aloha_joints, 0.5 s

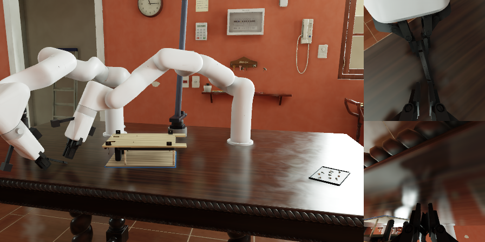R joints 1 65 -14 50 20 100 10, 624 -342 34, -52 21 -83, -36 -93 0, 13. L joints 63 61 -15 65 7 30 16, 536 -288 51, 36 -27 -89, -60 -80 0, 14. Camera 1505 368 386, -96 -22 -19, -22 97 1
[1.104, 1.060, -0.267, 1.135, 0.126, 0.522, 0.286, 0.16, 0.018, 1.130, -0.242, 0.869, 0.345, 1.747, 0.177, 0.15]

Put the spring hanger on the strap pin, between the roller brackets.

[1.160, 0.830, -0.288, 1.453, 0.111, 0.442, 0.278, 0.16, 0.015, 1.106, -0.242, 0.855, 0.341, 1.784, 0.184, 0.09]
